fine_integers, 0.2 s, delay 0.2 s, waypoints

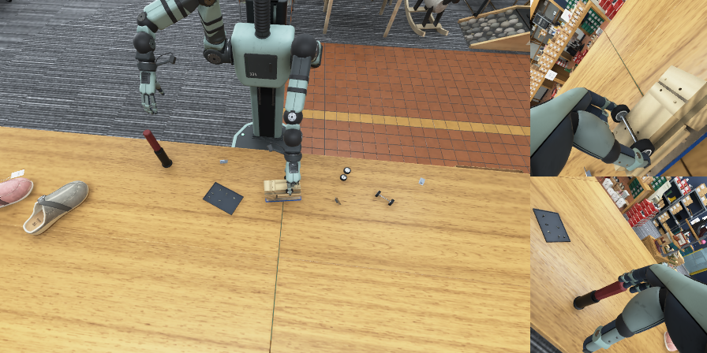R 432 -360 286, 0 0 -100, 100 0 0, 81, tips 13 -10 103, 18 89 104, 3 89 105, -11 90 102. L 628 174 91, 2 1 -100, -98 -18 -2, 48, tips 13 2 105, 13 -80 107, 5 -37 53, -8 -36 47. Base. Camera 1100 144 983, -48 -7 -87, -12 99 -1
43158,-35992,28642,-22207,-22185,23,8060,1254,-1026,10332,1775,8897,10428,330,8946,10526,-1055,8988,10218,62802,17351,9140,-23941,20041,-161,4829,1267,240,10462,1278,-7953,10655,521,-3746,5307,-831,-3596,4672,0,0,0

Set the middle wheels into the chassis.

43246,-35970,28611,-22206,-22185,23,8060,1252,-1025,10332,1776,8897,10428,329,8946,10527,-1056,8988,10219,62603,17327,8540,-23944,20041,-163,3259,1306,-1742,10559,1283,-6886,10776,521,-3748,5298,-829,-3599,4665,5,20,1
